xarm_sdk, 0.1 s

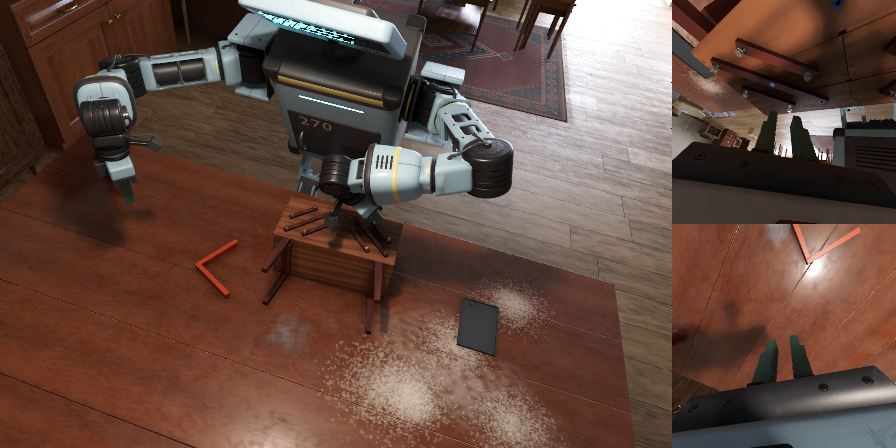R 524 -366 236, 0 0 -100, 67 74 -1, 18. L 322 179 190, -41 43 -80, -63 -77 -9, 20. Base. Camera 1159 258 1019, -67 -14 -73, -30 95 9
right.set_servo_cartesian([524.5, -365.6, 236.3, -179.7, 0.0, 137.7])
right.set_gripper_position(141)
left.set_servo_cartesian([322.3, 179.5, 190.1, -173.5, 36.0, -35.8])
left.set_gripper_position(154)
base.move(0.0, 0.0, 0.0)

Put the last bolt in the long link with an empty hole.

right.set_servo_cartesian([524.4, -365.7, 236.3, -179.7, 0.0, 137.7])
left.set_servo_cartesian([324.9, 201.8, 205.0, -164.2, 33.3, -22.5])
left.set_gripper_position(155)
base.move(0.0, 0.1, 0.0)
